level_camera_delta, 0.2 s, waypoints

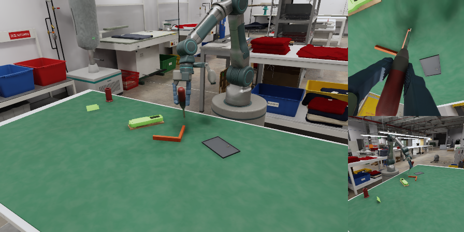R 44 424 1035, -4 93 -36, 99 -1 -15, 32. Base. Camera 588, -1 43 90, 100 2 0

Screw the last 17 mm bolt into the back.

R466491544485502504488 B500500500
